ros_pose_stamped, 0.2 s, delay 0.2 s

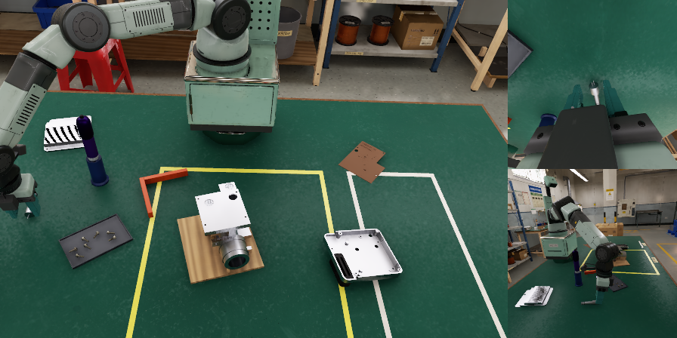R 401 -495 39, -18 -4 -98, 16 -99 1, 40. Camera 1090 14 869, -72 4 -70, 1 100 5
pose: {position: {x: 0.4012, y: -0.4952, z: 0.0390}, orientation: {x: 0.992, y: 0.078, z: -0.093, w: 0.014}}
gripper: {position: 0.0403}

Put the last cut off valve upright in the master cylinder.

pose: {position: {x: 0.4020, y: -0.4975, z: 0.0177}, orientation: {x: 0.992, y: 0.079, z: -0.094, w: 0.010}}
gripper: {position: 0.0275}
